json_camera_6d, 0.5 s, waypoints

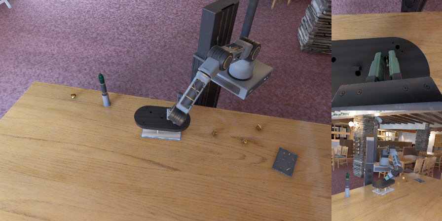R 53 14 1305, -1 -6 100, 100 0 1, 13. Base. Camera 1088, 1 -68 -73
{"arm": {"position": [0.053, 0.014, 1.305], "rotation": [0.005, -0.998, -0.061, 1.000, 0.005, 0.008], "gripper": 0.013}, "base": [0.000, 0.000, 0.000]}

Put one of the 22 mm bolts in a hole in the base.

{"arm": {"position": [0.053, 0.013, 1.305], "rotation": [0.005, -0.998, -0.060, 1.000, 0.005, 0.009], "gripper": 0.007}, "base": [0.000, 0.000, 0.000]}
